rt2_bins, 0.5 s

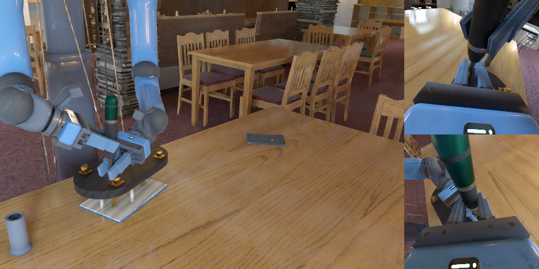R 526 -106 217, 9 84 -53, 99 -14 -5, 30. L 525 -116 142, 46 -84 -29, -86 -50 9, 20. Base. Camera 1291 -403 573, -74 55 -38, 58 81 3

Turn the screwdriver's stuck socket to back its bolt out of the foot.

0 128 128 128 128 128 128 254 132 122 126 128 128 128 201 128 128 128
